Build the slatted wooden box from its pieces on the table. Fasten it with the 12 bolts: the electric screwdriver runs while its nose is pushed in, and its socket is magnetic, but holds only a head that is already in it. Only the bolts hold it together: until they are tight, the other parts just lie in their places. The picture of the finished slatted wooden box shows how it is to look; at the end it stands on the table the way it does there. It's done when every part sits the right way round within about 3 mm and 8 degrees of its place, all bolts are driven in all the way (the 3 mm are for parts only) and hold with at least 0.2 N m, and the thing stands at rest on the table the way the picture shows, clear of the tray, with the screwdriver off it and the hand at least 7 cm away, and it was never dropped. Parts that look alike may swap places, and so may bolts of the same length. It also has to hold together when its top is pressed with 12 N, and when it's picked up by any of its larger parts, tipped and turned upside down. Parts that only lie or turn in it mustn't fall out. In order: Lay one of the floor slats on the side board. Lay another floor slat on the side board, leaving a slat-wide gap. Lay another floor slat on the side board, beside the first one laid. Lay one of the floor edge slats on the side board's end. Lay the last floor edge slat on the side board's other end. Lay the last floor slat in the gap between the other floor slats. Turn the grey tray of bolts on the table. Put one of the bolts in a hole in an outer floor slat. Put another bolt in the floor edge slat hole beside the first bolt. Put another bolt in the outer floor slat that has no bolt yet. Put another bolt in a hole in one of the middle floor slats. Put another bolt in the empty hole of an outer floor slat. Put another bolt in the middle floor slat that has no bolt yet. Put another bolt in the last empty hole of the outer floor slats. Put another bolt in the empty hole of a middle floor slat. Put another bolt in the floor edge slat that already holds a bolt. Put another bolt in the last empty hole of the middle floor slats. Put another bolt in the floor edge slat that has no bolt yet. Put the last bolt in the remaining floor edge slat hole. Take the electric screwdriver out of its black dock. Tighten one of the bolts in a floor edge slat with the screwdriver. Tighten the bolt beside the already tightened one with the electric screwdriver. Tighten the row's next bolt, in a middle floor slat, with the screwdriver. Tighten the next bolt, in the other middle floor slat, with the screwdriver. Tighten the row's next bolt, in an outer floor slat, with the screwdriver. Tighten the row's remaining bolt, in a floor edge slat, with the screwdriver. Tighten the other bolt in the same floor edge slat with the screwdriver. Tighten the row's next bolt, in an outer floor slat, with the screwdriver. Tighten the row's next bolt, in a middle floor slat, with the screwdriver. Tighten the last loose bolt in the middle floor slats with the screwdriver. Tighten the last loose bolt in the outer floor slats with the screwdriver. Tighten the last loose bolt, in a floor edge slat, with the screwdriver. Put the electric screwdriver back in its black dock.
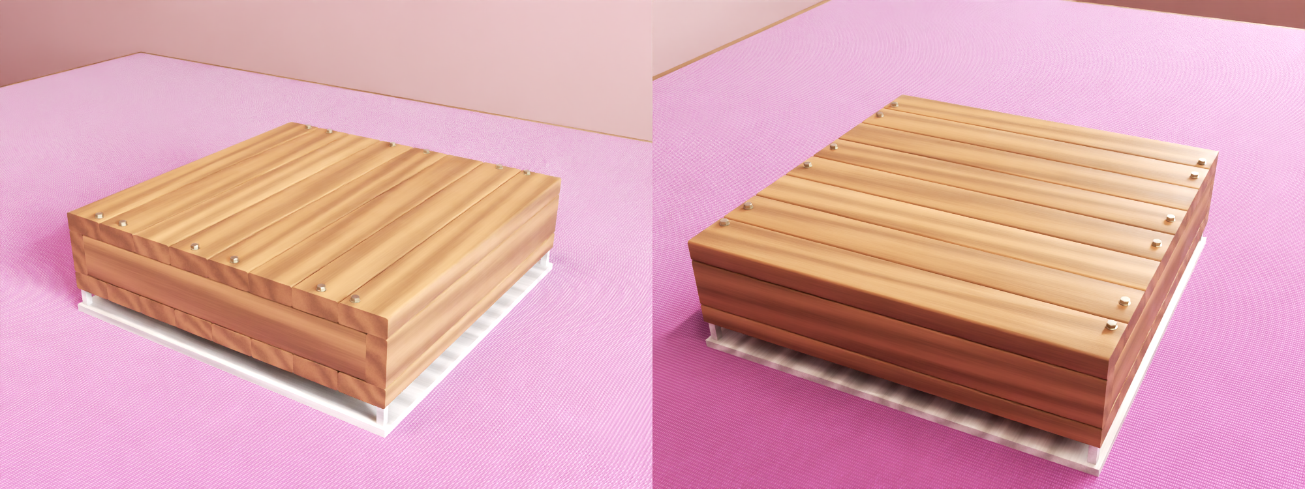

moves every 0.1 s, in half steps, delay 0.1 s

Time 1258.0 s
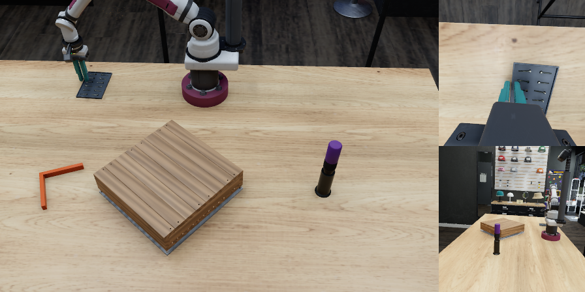C548 R368769578500600501599500489009

hold
hold
hold
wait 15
R499500496500494500500
